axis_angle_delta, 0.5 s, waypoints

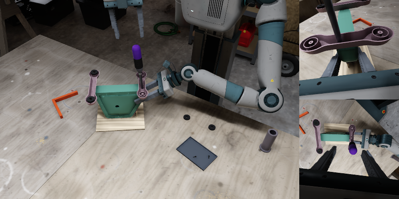R 551 -128 444, -6 8 -99, -50 86 10, 80. L 540 -110 121, 51 -70 -51, -81 -59 0, 47. Base. Camera 1266 409 976, -61 -38 -70, -53 85 0

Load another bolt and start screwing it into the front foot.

right position: 0.0 1.5 -0.4; rotation: -0.06 0.08 -1.00 47.7
left position: 0.0 0.1 0.0; rotation: 0.56 0.43 0.71 0.7; gripper: 3.7
base: 0.0 0.0 0.0
